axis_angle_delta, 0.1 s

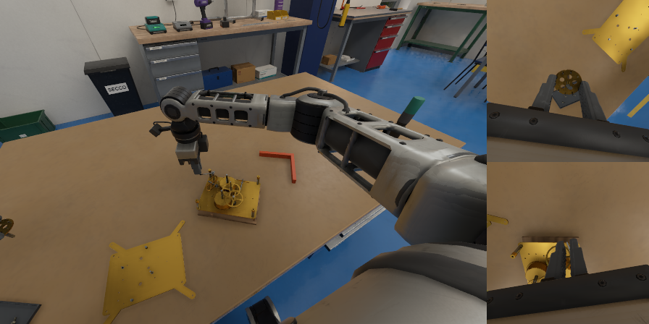R 512 -65 90, 0 -2 -100, 93 -36 1, 8. L 419 298 197, 4 -8 -100, -93 -37 -1, 37. Base. Head -25 45. Camera 114 -34 492, 64 -30 -71, -42 -91 0

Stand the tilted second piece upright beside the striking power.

right position: -0.9 0.2 1.0; rotation: -0.77 0.04 -0.64 7.0; gripper: 1.5
left position: 0.0 0.0 0.0; gripper: 2.8
base: 0.0 0.0 0.0
head: 0.1 0.0
